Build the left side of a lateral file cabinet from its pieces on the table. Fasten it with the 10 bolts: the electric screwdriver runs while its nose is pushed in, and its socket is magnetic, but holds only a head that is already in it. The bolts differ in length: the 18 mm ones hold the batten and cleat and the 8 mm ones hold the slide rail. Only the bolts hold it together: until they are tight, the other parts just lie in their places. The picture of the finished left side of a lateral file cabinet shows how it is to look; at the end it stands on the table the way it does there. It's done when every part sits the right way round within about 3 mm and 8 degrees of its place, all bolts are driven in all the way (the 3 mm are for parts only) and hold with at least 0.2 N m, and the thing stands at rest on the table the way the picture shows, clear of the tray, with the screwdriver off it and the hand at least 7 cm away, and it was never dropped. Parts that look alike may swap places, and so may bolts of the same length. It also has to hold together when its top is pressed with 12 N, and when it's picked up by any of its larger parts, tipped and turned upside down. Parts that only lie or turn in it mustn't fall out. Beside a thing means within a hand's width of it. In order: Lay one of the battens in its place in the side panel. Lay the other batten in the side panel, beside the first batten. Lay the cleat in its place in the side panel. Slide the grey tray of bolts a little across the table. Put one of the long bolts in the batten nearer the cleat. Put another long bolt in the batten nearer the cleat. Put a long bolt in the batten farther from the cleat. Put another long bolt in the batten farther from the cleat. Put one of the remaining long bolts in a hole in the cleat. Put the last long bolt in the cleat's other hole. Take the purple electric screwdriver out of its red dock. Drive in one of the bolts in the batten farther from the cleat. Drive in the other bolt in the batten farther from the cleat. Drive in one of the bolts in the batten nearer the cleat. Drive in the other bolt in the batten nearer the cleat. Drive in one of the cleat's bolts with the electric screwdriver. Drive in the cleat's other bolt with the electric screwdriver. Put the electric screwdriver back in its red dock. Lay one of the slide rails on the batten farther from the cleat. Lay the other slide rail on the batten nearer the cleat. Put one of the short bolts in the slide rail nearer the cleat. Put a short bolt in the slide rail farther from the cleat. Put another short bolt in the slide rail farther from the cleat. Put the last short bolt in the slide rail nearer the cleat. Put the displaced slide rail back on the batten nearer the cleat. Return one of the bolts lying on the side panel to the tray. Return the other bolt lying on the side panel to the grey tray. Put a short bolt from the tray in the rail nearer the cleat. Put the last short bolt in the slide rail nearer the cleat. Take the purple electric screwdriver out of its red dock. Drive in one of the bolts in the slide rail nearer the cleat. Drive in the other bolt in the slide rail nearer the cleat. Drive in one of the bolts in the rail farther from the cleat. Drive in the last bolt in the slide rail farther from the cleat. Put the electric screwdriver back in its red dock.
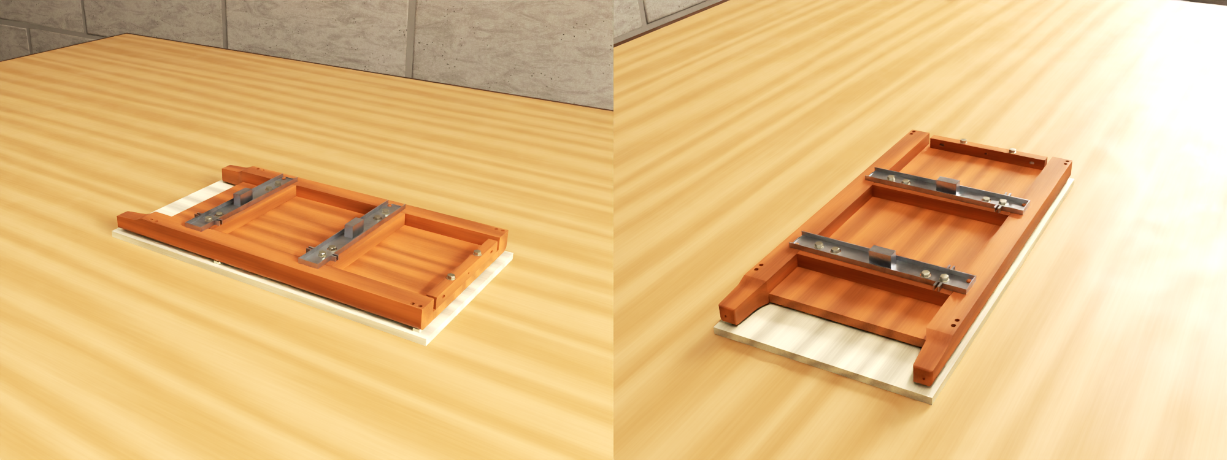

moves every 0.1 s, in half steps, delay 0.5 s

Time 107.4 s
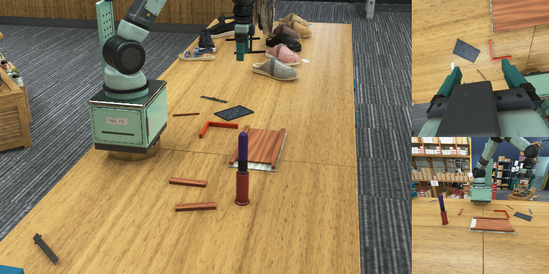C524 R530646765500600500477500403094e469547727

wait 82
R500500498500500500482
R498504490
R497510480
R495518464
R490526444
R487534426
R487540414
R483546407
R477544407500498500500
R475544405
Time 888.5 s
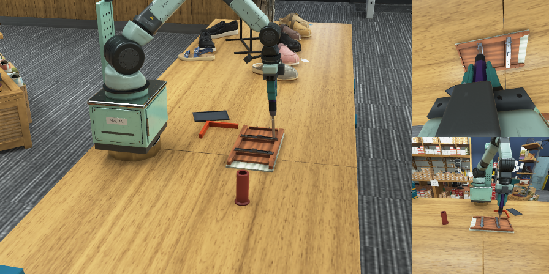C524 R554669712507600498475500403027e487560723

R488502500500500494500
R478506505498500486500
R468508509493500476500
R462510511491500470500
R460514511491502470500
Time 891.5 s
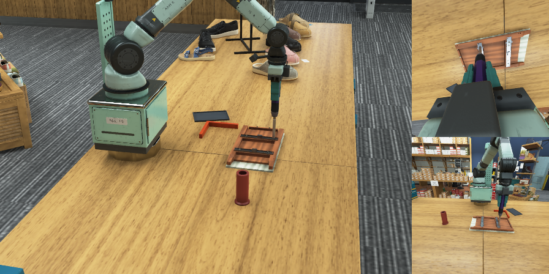C524 R556669711500600501474501403027e491563721

hold
hold
hold
hold
hold
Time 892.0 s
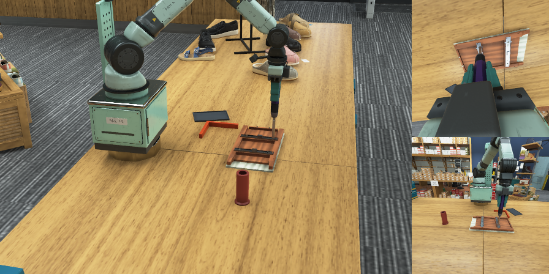C524 R556669711499600499474499403027e491564722

hold
hold
hold
hold
hold
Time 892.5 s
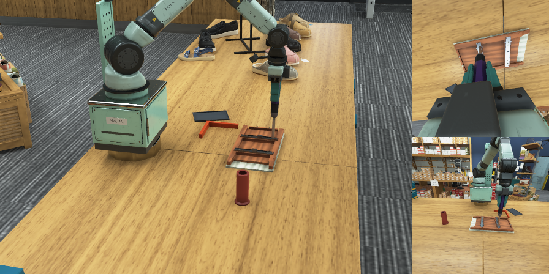C524 R556670710499600500474499403027e491564722

hold
Re503492470
R502502502
R504496500
R506492500500500492500
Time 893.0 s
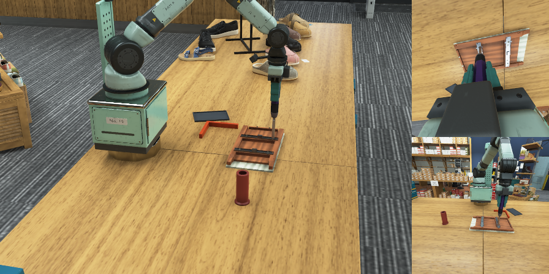C524 R556670710499600500474499403027e491564722

R504488498498500488500
R504488498498500488500
R502494500498500492500
hold
R502500500500500498500
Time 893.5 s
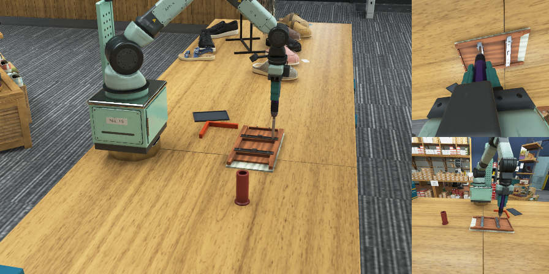C524 R556669711500600500474500403027e491562718

hold
hold
hold
hold
hold
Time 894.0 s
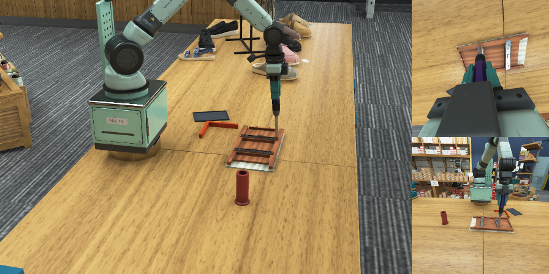C524 R557668711507600499474501403027e488560718

hold
hold
hold
hold
hold
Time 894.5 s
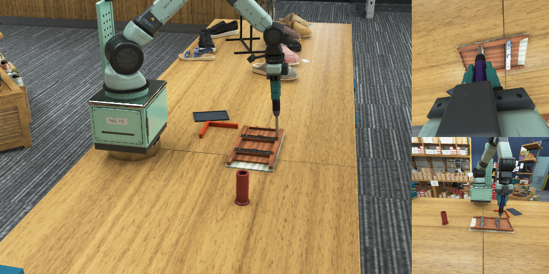C524 R557668711507600499474501403027e488560718

hold
R498502500
R494506500
R492506500
R492502502
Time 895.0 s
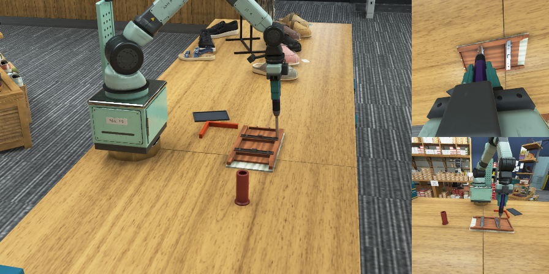C524 R557668711507600499474501403027e488560718

R494498502
R494498502
hold
hold
R502496500
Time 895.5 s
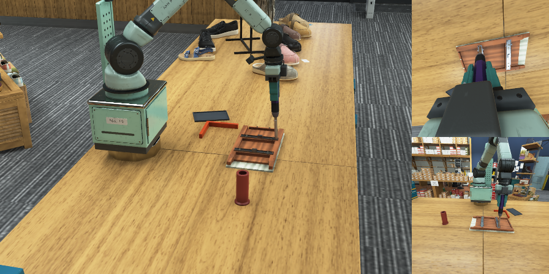C524 R556669711507600499474501403027e488560718

R504496498
R504494498
R500492500
R496492502
R492496502
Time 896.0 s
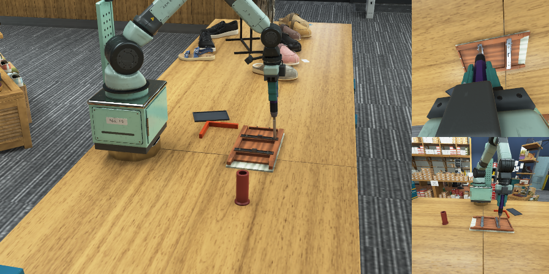C524 R555669711507600499474501403027e488559718

R492500502
R492504502
R496504502
R498502500
hold
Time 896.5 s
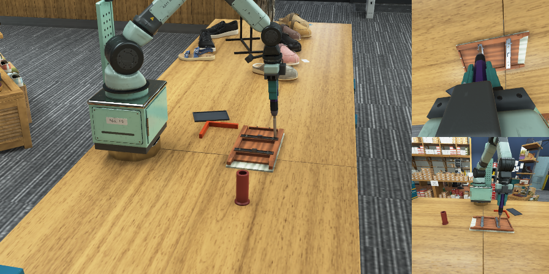C524 R555668711507600499474501403027e487558718

R496502500
hold
R494502502500500500500
R490502504498500498500
R484504507496500492500
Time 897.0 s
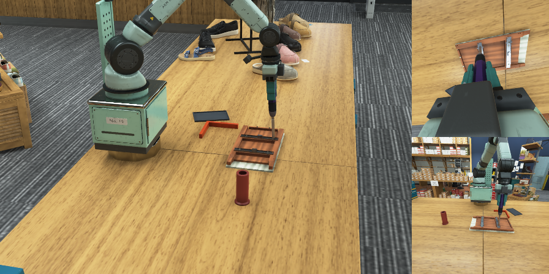C524 R553669711507600499474501403027e487558719

R474504507495500482500
R464508509493500474500
R460512511491500470500
R462512511493500472500
R474510507495500480500
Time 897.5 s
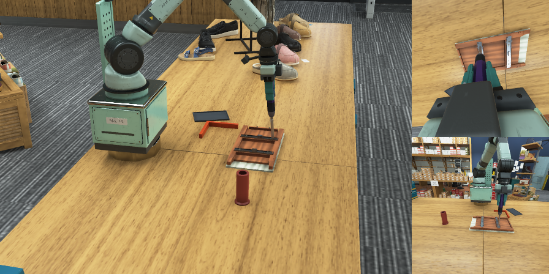C524 R551669712511599497474500403027e484556720

R484508505498500488500
R492506502498500494500
R504502500500500502500
R522496495505500516500
R538490491507500526500
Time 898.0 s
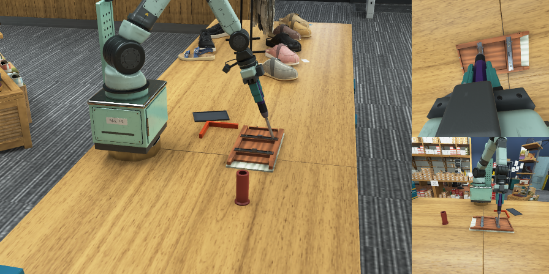C524 R542672715536593491475501403027e475550725

R548490488509500532500
R552490486509500534500
R555492484509500532500
R550494486509500528500
R532496491505500516500
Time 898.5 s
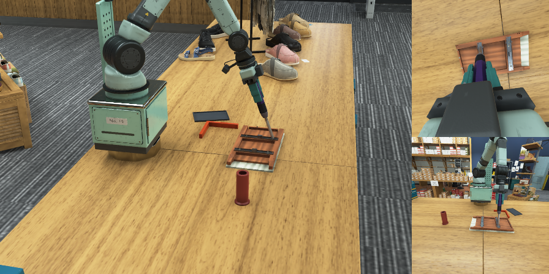C524 R545671714528596493474500403027e477551723

R510498498
hold
hold
R502498498500500498500
hold
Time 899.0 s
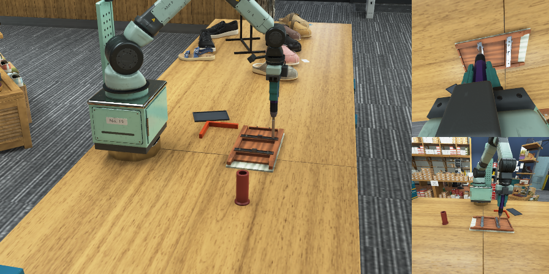C524 R556669711499600500474500403027e491562717

hold
hold
R502494500
R506486498500500500500
R522486495502500508500
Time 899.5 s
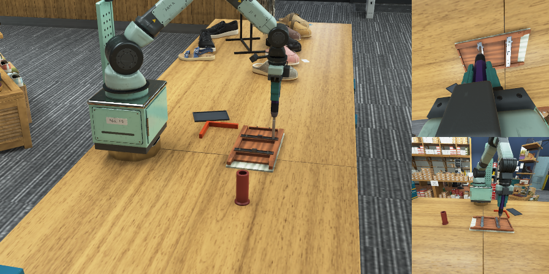C524 R556669711499600501474501403027e491562717

R540494489505500518500
R552502486507500528500
R555504484509500530500
R544506488507500522500
R528504493504500512500
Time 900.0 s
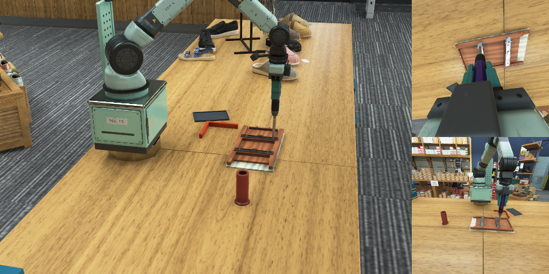C524 R558667710497600501474500403027e493564716

R514502498502500506500
R506498498
hold
hold
hold
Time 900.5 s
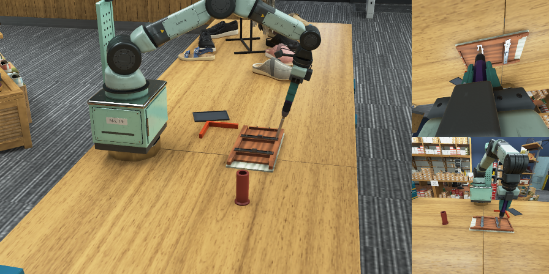C524 R570668707475597507474500403027e508586709

hold
hold
hold
hold
hold
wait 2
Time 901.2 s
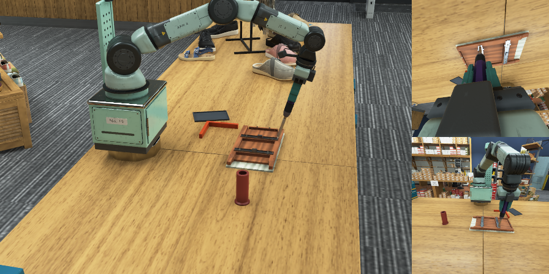C524 R571668707474596507474500403027e508587708

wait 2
R496500502
R492502502
R490500502
R488500502
R488500504
R490502502
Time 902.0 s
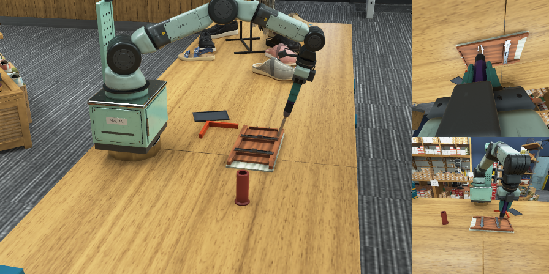C524 R571668707474596507474500403027e508587708

R492502502
R498502502
R500502500
R500498500
hold
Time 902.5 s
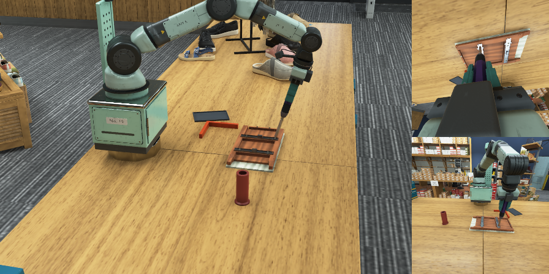C524 R568669708474596507474500403027e507584709

hold
hold
hold
hold
hold
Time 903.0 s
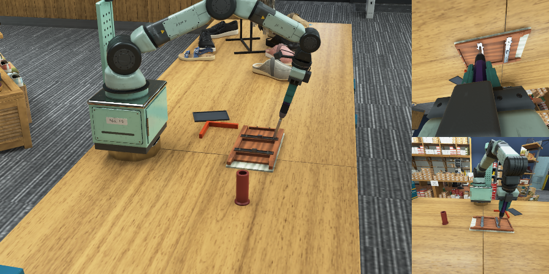C524 R567670708474596507474500403027e507584710

hold
R496500500
R494500502
R492500502
R494500502
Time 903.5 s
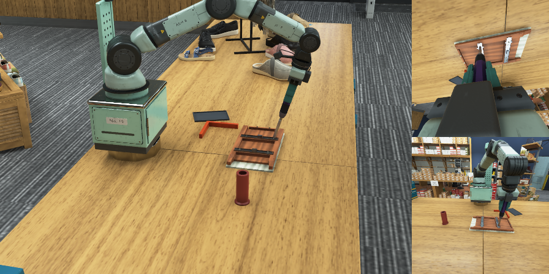C524 R567670708474596507474500403027e507584710

R494498502
R492498502500500500500
R486498504500500496500
R478496507498500488500
R470494509495500482500
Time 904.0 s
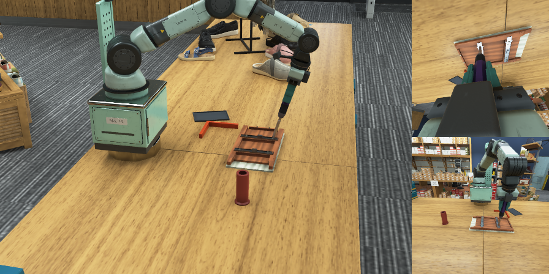C524 R566670708475597507474500403027e506582710

R466492509493500478500
R466494509495500478500
R472496507495500482500
R484496503498500488500
R492496500500500494500
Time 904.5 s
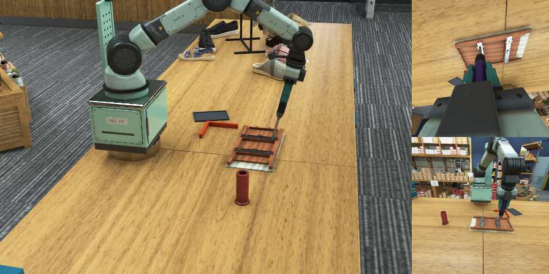C524 R563669709483598505474500403027e499572713

hold
hold
hold
hold
hold
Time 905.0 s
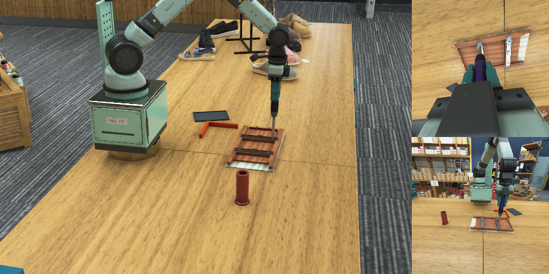C524 R556669711500600501474501403027e491561716

hold
R500500500
R500506500
R500512500
R500514502
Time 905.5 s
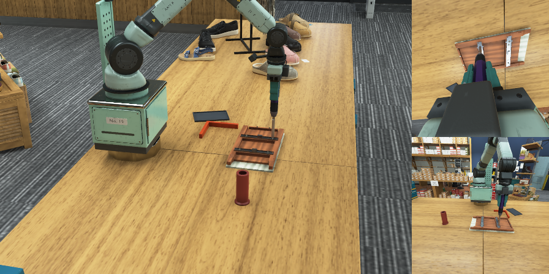C524 R556669711500600501474501403027e490561716

R498516502
R498510500
R498508500500500498500
hold
hold
R500510500
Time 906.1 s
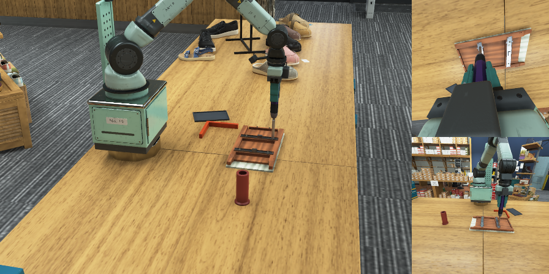C524 R556670711500600501474501403027e491562716

hold
hold
hold
hold
hold
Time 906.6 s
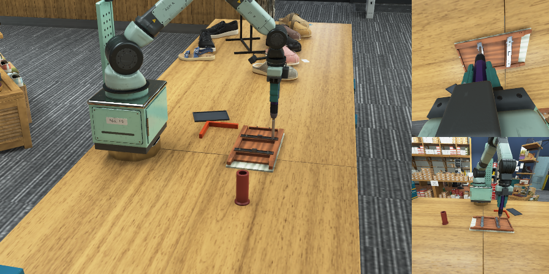C524 R556670711500600501474501403027e491562716

hold
hold
hold
hold
Re503500480
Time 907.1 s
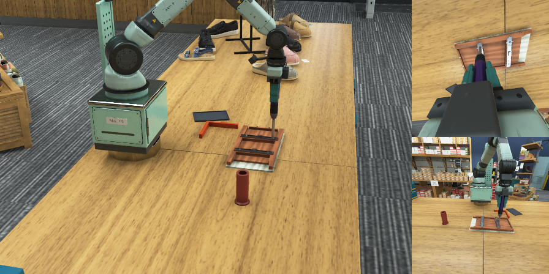C524 R556671711500600501474501403027e491562716

hold
hold
R500510500
hold
R500508500
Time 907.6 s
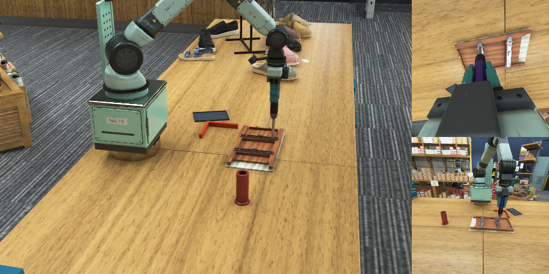C524 R556671711500600500474500403027e491562715

hold
hold
hold
R500510500
hold
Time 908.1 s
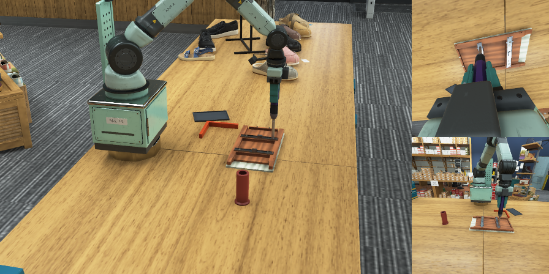C524 R556671711500600501474501403027e492562714

hold
hold
hold
hold
hold
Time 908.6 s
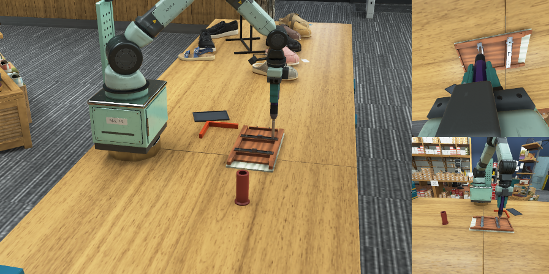C524 R556671711500600500476501403027e492562714

R498510500
hold
R500510500
hold
hold
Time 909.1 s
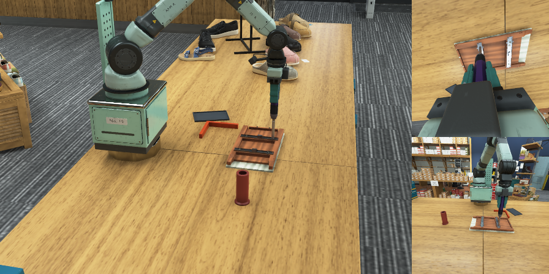C524 R556671711500600501474501403027e492562714

hold
Re505500480
hold
hold
hold
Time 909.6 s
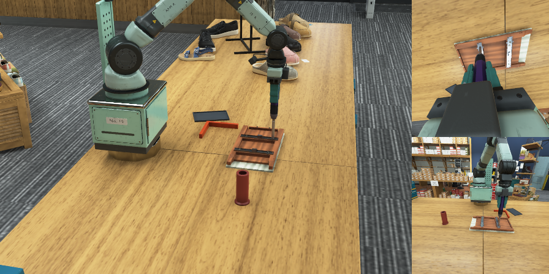C524 R556671711500600501474501403027e492562714

hold
hold
hold
hold
hold
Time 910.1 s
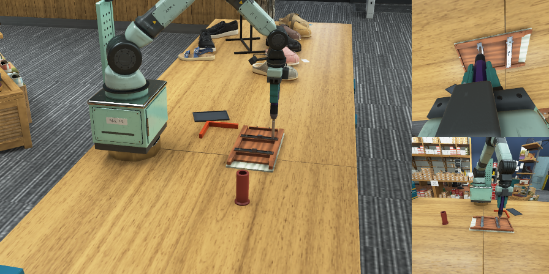C524 R556671711500600501474501403027e492562711

hold
hold
hold
hold
hold
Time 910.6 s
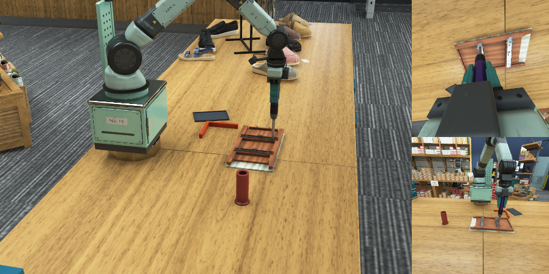C524 R556671711500600501474501403027e492562711

hold
hold
hold
hold
hold
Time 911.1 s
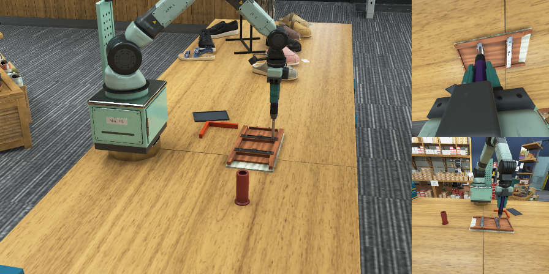C524 R556671711500600501474501403027e492562711

hold
hold
hold
hold
hold
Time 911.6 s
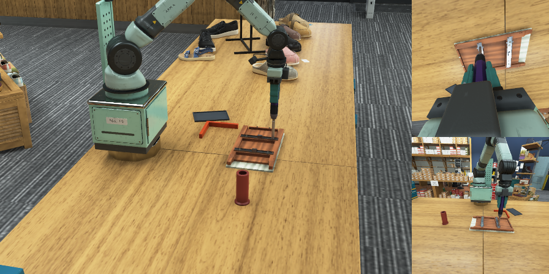C524 R556671711500600501474501403027e492562711

hold
hold
hold
hold
hold
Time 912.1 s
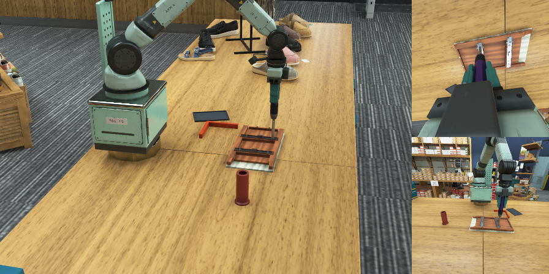C524 R556671711500600501474501403027e492562711

hold
hold
hold
hold
hold
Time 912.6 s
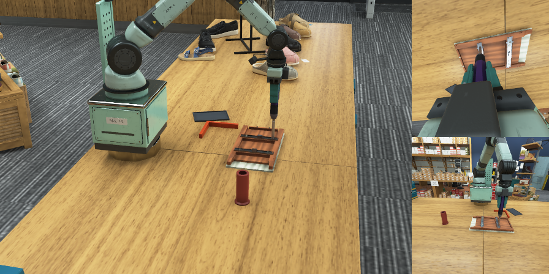C524 R556671711500600501474501403027e492562711

hold
hold
hold
R496506500
R488500502498500494500
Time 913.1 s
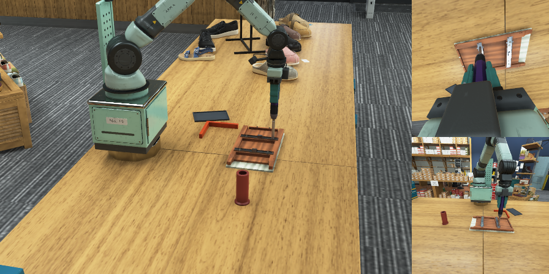C524 R556671711500600501474501403027e492562711

R478500505496500486500
R470504507495500480500
R464506509493500476500
R460508511491502472500
R458510511493502472500
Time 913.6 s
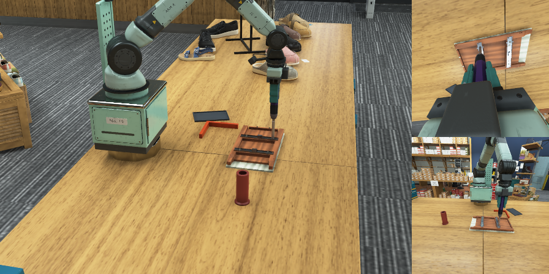C524 R555671711503600500474501403027e490560712

R462512509493500474500
R468512507495500480500
R478510505498500488500
R488504502498500496500
R494502500500500500500
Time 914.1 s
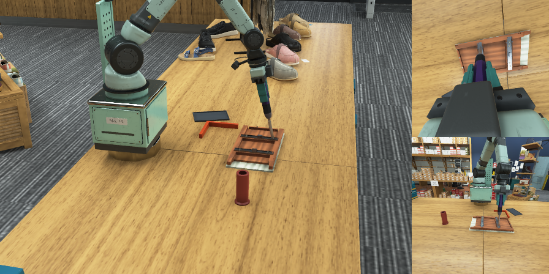C524 R545672714527596493474501403027e479551719

R498494500
R502484500500500506500
R500474500502500514500
R488470502507500522500
R476474507509500532500
